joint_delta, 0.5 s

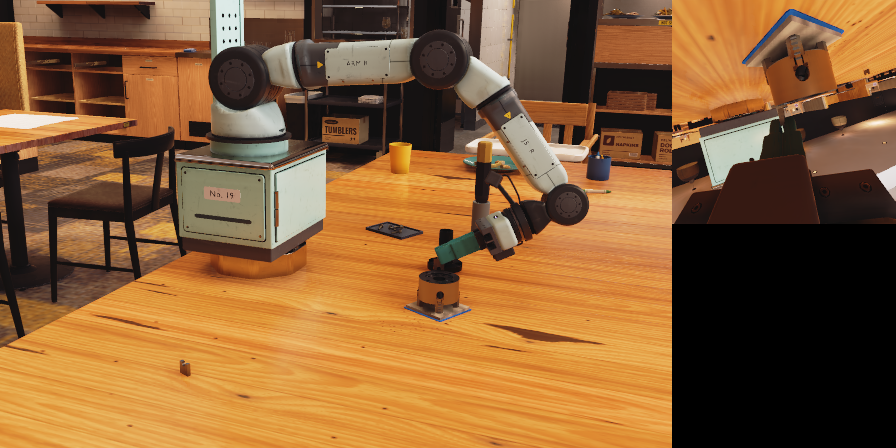R joints -6 78 -4 65 -13 100 -6, 400 -59 91, -85 -33 -42, 32 -94 10, 4. Camera 705 -1314 498, -36 89 -27, 93 38 1

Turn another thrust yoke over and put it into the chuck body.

R490510480494489491531496
